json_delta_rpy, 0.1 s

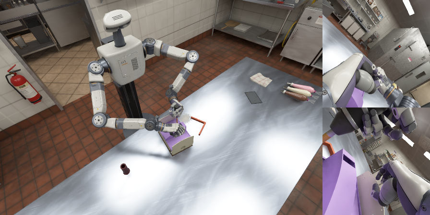R 681 -5 162, 61 22 -76, 40 74 54, 4, tips 18 34 106, 18 61 108, 7 43 74, -10 40 66, -21 39 60. L 574 22 262, 42 -91 2, -91 -42 -6, 0, tips 18 -30 123, 22 -41 122, 5 -41 122, -10 -38 75, -22 -37 73. Base. Camera 1061 -404 1075, -55 37 -75, 62 78 -7

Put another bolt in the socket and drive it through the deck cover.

{"right": {"grip": 0.03}, "left": {"position": {"x": -0.4, "y": 0.6, "z": 0.4}}}
